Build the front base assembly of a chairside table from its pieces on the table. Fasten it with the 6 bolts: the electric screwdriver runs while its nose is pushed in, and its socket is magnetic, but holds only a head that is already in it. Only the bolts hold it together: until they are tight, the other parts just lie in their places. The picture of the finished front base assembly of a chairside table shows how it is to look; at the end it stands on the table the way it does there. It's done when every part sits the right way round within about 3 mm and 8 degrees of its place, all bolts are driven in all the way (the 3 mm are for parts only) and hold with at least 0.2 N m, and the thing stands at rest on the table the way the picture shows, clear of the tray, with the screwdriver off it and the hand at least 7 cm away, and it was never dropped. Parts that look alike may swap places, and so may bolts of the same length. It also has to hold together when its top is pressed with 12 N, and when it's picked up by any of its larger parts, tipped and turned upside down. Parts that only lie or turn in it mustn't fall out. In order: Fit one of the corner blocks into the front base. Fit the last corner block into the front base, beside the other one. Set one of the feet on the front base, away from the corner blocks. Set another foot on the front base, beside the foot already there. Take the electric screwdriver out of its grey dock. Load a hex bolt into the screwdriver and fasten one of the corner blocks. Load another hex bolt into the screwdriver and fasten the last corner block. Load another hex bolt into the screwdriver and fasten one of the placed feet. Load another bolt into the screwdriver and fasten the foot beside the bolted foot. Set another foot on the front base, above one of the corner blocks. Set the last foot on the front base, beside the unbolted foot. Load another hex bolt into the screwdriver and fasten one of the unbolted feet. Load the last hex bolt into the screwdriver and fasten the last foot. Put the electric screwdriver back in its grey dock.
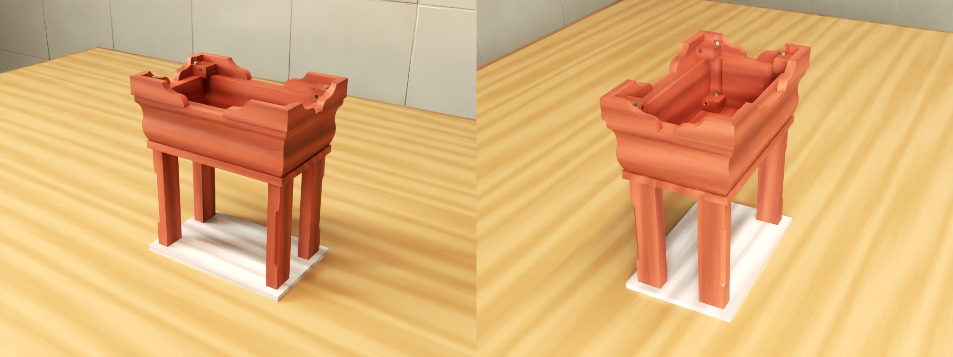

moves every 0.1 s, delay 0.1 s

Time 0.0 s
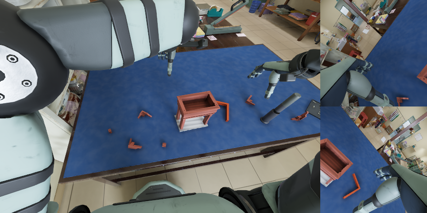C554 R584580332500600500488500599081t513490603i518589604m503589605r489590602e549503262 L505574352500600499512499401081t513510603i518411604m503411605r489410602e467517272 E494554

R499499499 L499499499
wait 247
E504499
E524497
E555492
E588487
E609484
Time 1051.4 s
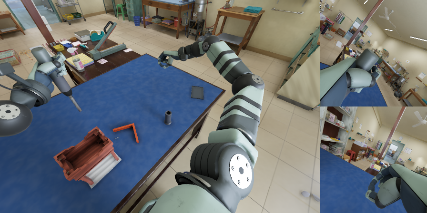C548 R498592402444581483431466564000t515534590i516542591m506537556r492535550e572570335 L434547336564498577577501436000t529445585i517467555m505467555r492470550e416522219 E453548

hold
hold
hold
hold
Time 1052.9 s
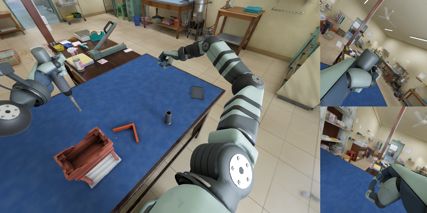C548 R498591402444581483431466564000t515534590i516542591m506537556r492535550e572570335 L434547336564498577577501436000t529445585i517467555m505467555r492470551e416522219 E453548

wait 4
Lr500491494
hold
hold
Lt500498500
hold
hold
Li501494494
hold
hold
hold
Li501494493
Lt499499498
Lr499491495
hold
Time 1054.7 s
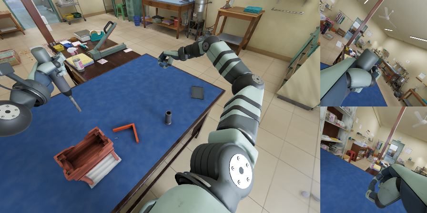C548 R498591402444581483431466564000t515534590i516542591m506537556r492535550e572570335 L434547336564498577577501436000t529445586i517467556m505467555r492470550e416522219 E453548

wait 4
Lr499491494
Lt499499500
hold
hold
L502500498
L505502498500501500500
L509505497500503500500
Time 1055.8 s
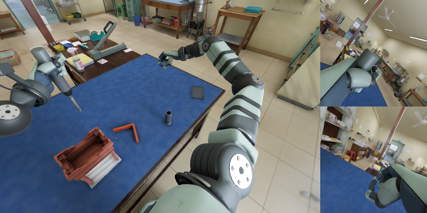C548 R498591402444581483431466564000t515534590i516542591m506537556r492535550e572570335 L435547336564498577577501436000t529445586i517467556m505467555r492470551e416522219 E453548

L513508497500506500500i500494493r499492493
L516511497499509501500
L519512498500511501500
L521514498500513500500m500493493
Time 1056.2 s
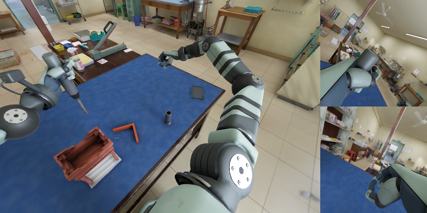C548 R498591402444581483431466564000t515534590i516542591m506537556r492535550e572570335 L440551335571498571571501429000t529445586i517467556m505467555r492470550e415524221 E453548

L523515498500515500500t500499500
L524516497500516500500
L525518497500516500500t500499499
L524518498500515500500i501494492
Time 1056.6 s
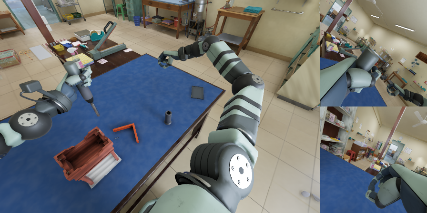C548 R498591402444581483431466564000t515534590i516542591m506537556r492535550e572570335 L451558335584497554554501416000t529445586i517467556m504467555r492470550e413531227 E453548

L523518498500514500500
L520517497500511500500
L515514498500506501500r500491494
L508509498500502501500
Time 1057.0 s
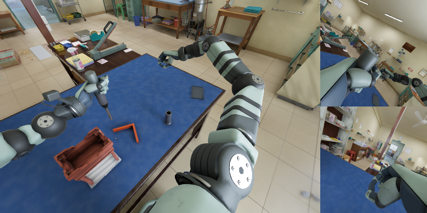C548 R498592402444581483431466564000t515534590i516542591m506537556r492535550e572570334 L461567334594496535535500406000t529445585i517467555m504467555r492470550e412539235 E453548

hold
L501500498i502494493
hold
hold
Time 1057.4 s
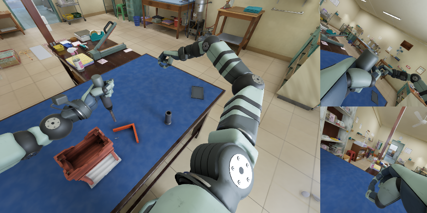C548 R498591402444581483431466564000t515534590i516542591m506537556r492535550e572570335 L463569334594497534534501406000t529445585i517467555m504467555r492470550e412541237 E453548

Li501494493
hold
hold
Li500494493
hold
Lr499491495
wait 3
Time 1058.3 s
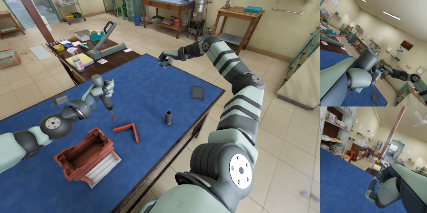C548 R498591402444581483431466564000t515534590i516542591m506537556r492535550e572570335 L463569334594497534534501406000t529445585i517467555m504467555r492470551e412540237 E453548

hold
hold
Lr499491494
hold
Lm500493492
Li501494493
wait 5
Lr499492493
hold
hold
hold
Lm501493492
hold
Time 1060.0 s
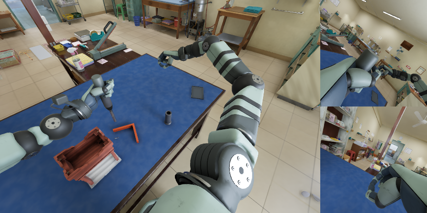C548 R498591402444581483431466564000t515534590i516542591m506537556r492535550e572570335 L463569334594497534534501406000t529445585i517467555m505468555r492471550e412540237 E453548

hold
Lr500491494
hold
hold
Lm500493493
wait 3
Lm499493492r499491495
hold
hold
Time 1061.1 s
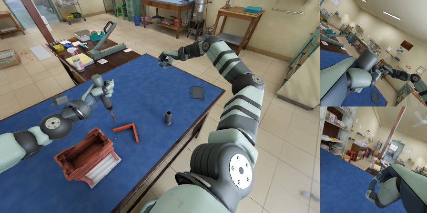C548 R498591402444581483431466564000t515534590i516542591m506537556r492535550e572570335 L463569334594497534534501406000t529445585i517467555m504467555r492470551e412540237 E453548

hold
hold
hold
Lr499491494
hold
hold
Lm501493493
hold
hold
hold
hold
hold
Lm500493492
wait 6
Lr500491493
hold
hold
Lt500499500m499493492
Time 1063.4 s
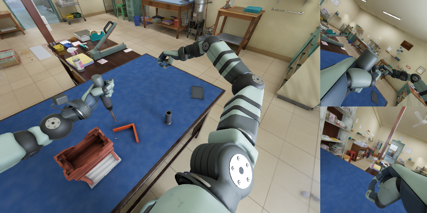C548 R498591402444581483431466564000t515534590i516542591m506537556r492535550e572570335 L463569334594497534534501406000t529445585i517467555m505467555r492470550e412540237 E453548

Lr499491494
hold
hold
hold
hold
Lt499499499m501493493
hold
hold
Lr499491494
hold
hold
hold
Lt500499499
hold
hold
hold
Lt499499499
hold
hold
Lm499493492
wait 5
Lm501493492
Lr499491495
Lt500499500
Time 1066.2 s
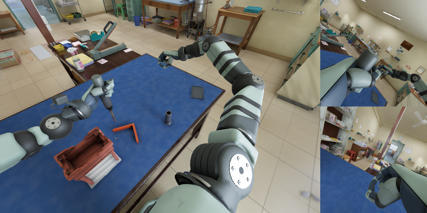C548 R498591402444581483431466564000t515534590i516542591m506537556r492535550e572570335 L463569334594497534534501406000t529445585i517467555m504467555r492470550e412540237 E453548

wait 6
Lm500493493r499491494
hold
hold
Lr500491494
hold
hold
Lt499499499
hold
hold
hold
Lr499492493
hold
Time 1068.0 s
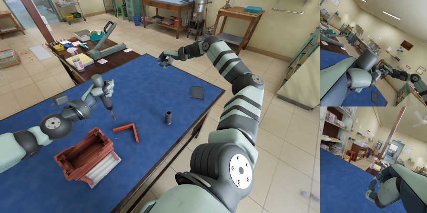C548 R498591402444581483431466564000t515534590i516542591m506537556r492535550e572570335 L463569334594497534534501406000t529445585i517467555m505467555r492470551e412540237 E453548

hold
Lt500499499
Lm499493492r499491494
hold
hold
Lm500493492
hold
hold
hold
Lm501493492
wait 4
Lm500493493
hold
Lt500499500
hold
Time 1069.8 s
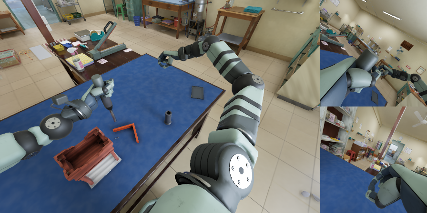C548 R498591402444581483431466564000t515534590i516542591m506537556r492535550e572570335 L463569334594497534534501406000t529445586i517467555m505467555r492470550e412540237 E453548

hold
hold
hold
Lt499499499
Lr500491495
hold
hold
hold
Lr499491494
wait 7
Lm499493492
hold
Li502494493
hold
Lm500493492
Li501494493r499492493
hold
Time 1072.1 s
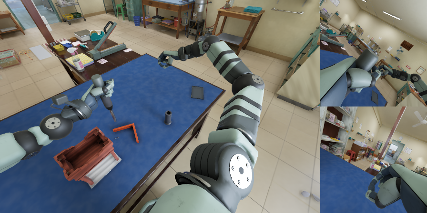C548 R498591402444581483431466564000t515534590i516542591m506537556r492535550e572570335 L463569334594497534534501406000t529445585i518467555m504467555r492470551e412540237 E453548

Lm501493492
Lr499491494
Li500494493
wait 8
Lm500493493
hold
hold
hold
